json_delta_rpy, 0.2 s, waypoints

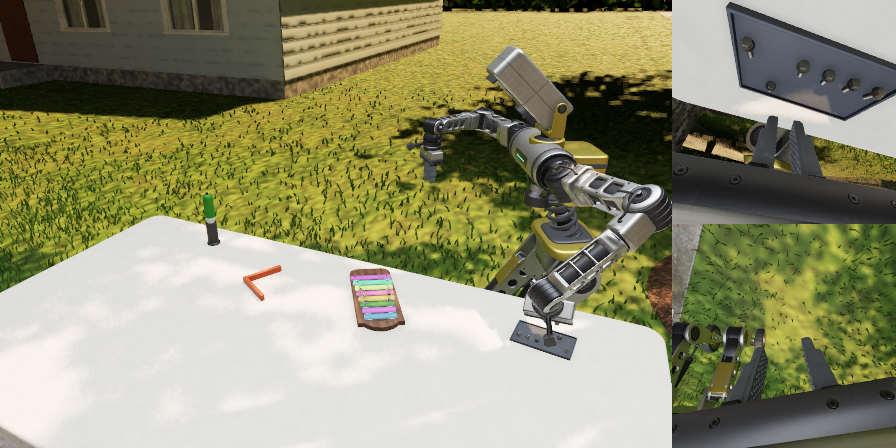R 348 -330 153, 0 0 -100, 31 -95 0, 40. L 118 453 52, -38 -57 -73, 88 -47 -9, 16. Base. Camera 605 1526 835, 6 -90 -43, -100 -6 -2

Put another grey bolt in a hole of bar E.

{"right": {"position": {"x": 0.2, "y": 0.0, "z": 0.2}}, "left": {"position": {"x": -15.2, "y": 19.7, "z": -6.8}, "rotation": {"roll": -3.8, "pitch": -2.8, "yaw": -3.9}}, "base": {"forward": 0.0, "left": -0.1, "turn_left": 0.0}}
